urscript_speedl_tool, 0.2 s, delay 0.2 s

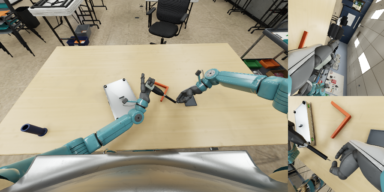R 204 515 273, -62 21 -75, -26 85 45, 3, tips 18 34 106, 18 60 108, 7 44 74. L 53 375 354, 50 -78 38, -11 -49 -87, 0, tips 66 -94 80, 22 -38 74, 5 -35 72. Base. Head -1 58. Camera 1365, 0 85 53, 100 0 0

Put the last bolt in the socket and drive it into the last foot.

speedl(in_tool([-0.008, 0.001, -0.019, 0.00, 0.00, 0.00]), a=5) # right
rq_move(245) # right
set_thumb([0.000, 0.000, 0.000]) # right
set_index([0.000, 0.000, 0.000]) # right
set_middle([0.000, 0.000, 0.000]) # right
speedl(in_tool([0.014, -0.004, 0.000, 0.00, 0.00, 0.00]), a=5) # left
rq_move(255) # left
set_thumb([0.000, 0.000, 0.000]) # left
set_index([0.000, 0.000, 0.000]) # left
set_middle([0.000, 0.000, 0.000]) # left
set_base([0.000, 0.000, 0.00])
set_head([0.00, 0.00])
